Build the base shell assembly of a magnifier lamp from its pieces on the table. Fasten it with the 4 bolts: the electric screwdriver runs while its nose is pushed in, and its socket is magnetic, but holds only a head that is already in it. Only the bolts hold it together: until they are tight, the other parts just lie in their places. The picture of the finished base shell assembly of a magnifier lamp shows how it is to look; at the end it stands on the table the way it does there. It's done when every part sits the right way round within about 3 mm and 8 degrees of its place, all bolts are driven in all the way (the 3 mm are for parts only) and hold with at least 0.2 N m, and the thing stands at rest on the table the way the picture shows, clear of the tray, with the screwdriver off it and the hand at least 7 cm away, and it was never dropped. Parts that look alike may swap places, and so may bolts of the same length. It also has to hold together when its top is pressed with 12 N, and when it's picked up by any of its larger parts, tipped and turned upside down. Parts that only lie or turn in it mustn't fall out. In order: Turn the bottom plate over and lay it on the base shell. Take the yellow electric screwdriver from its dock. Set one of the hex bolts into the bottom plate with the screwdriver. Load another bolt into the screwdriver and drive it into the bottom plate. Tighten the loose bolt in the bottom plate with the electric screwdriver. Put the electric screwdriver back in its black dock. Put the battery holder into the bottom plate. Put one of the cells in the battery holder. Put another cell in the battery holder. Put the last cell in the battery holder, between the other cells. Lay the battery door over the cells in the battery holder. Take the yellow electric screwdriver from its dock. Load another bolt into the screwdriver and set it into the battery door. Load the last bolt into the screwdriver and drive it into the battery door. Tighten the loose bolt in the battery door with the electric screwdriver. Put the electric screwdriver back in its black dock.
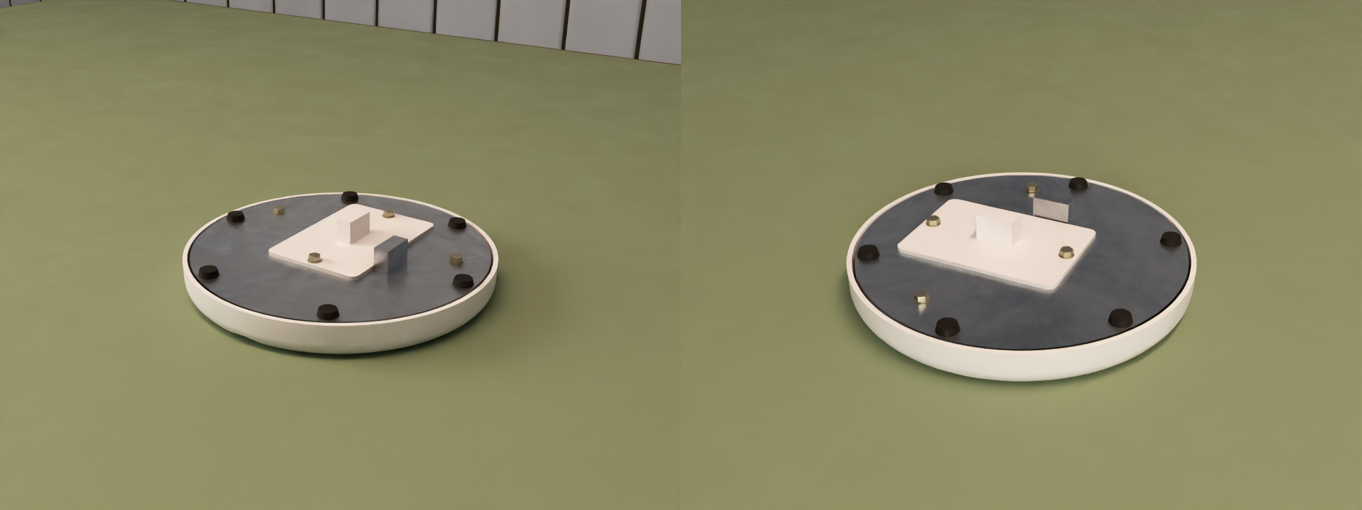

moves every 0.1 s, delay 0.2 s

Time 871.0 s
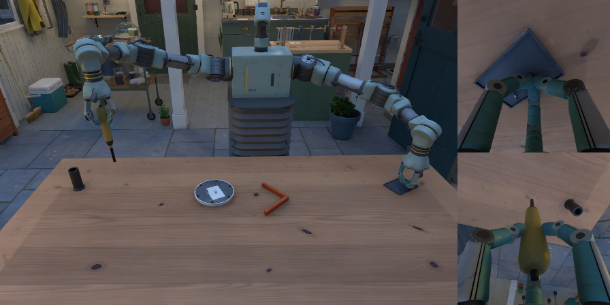C531 R382619510500600500404500526025t500479646i518510646m483510646e409575574 L678692505500600500595500530000t500507643i505498642m495498643e666623574

Rt499532480
Rt499532480 Lt500483489i478512483m522512482
Rt499532480 Lt500478485i473514477m527515476
Rt499532480 Lt500477484i472515475m528515474
Rt499532480 Lm528516473
Rt499532481
Rt499532481
Rt499532481 Lt500477483
Rt499532480
Rt499532480
Rt499532481
Rt499532481
Rt499532481
Rt499532480
Rt499532480
Rt499532481
Rt499532481
Rt499532481
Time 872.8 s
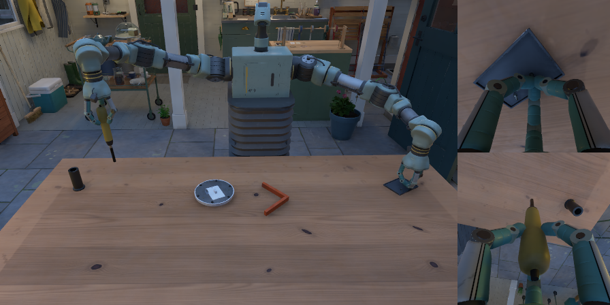C531 R382619510500600500404500526025t500479646i518510646m483510646e409575574 L678692505500600500595500530000t500507643i505498642m495498643e666623574

Rt499532480
Rt499532480
Rt499532481
Rt499532481
Rt499532481m535475470
Rt499532481
Rt499532480
Rt499532480
Rt499532480
Rt499532480
Rt499532481
Rt499532481
Rt499532480
Rt499532480
Rt499532480
Rt499532481
Rt499532481
Rt499532480i470481477
Rt499532480
Rt499532481
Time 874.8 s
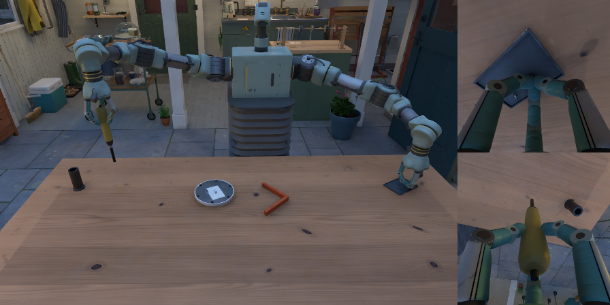C531 R382619510500600500404500526025t500479646i518510646m483510647e409575574 L678692505500600500595500530000t500507643i505498642m495498643e666623574

Rt499532481
Rt499532481
Rt499532481
Rt499532481
Rt499532481
Rt499532481
Rt499532481
Rt499532481
Rt499532481
Rt499532481
Rt499532481
Rt499532481
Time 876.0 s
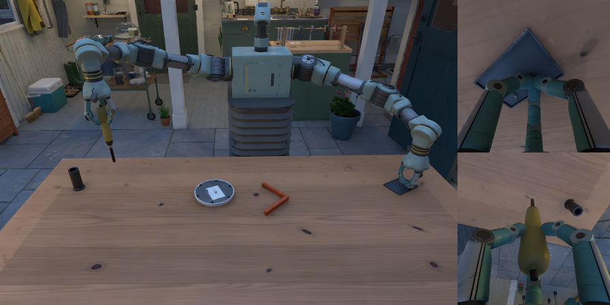C531 R382619510500600500404500526025t500479646i518510645m483510647e409575574 L678692505500600500595500530000t500507643i505498642m495498643e666623574

Rt499532481
Rt499532481
Rt499532481
Rt499532481
Rt499532481 L500498502
Rt499532481 L499494502
Rt499532481 L499486502
Rt499532481 L499481502i472515474
Rt499532481 L500479502
